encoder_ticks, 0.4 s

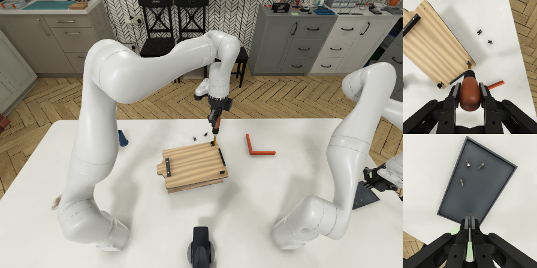R joints -27 60 68 103 -62 64 -110, 251 -757 805, 0 0 -100, 74 67 0, 2. L joints 49 35 7 65 -4 79 -107, 450 -68 1025, 1 -1 -100, 90 -44 1, 34. Camera -84 -1 1581, 63 -1 -77, -1 -100 0
1736,2726,2820,3218,1341,2781,794,2,2604,2449,2123,2788,2004,2949,832,34

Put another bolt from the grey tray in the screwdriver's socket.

1736,2726,2820,3218,1341,2781,794,0,2604,2451,2123,2788,2004,2949,832,0
